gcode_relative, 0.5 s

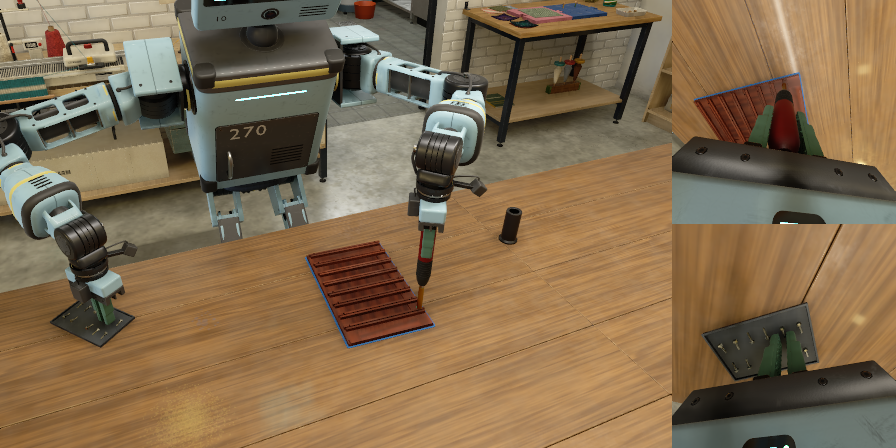R 392 -447 781, 0 0 -100, 79 61 0, 9. L 603 187 948, 0 0 -100, 87 -49 0, 30. Base. Camera 1350 -306 1604, -76 30 -57, 36 93 1

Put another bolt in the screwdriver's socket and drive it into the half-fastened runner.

T1 G91 G1 X-0.6 Y-0.3 Z-6.5 A0.0 B0.0 C0.0 S9.6
T2 G91 G1 X0.0 Y0.0 Z-1.2 A0.0 B0.0 C0.0 S0.3
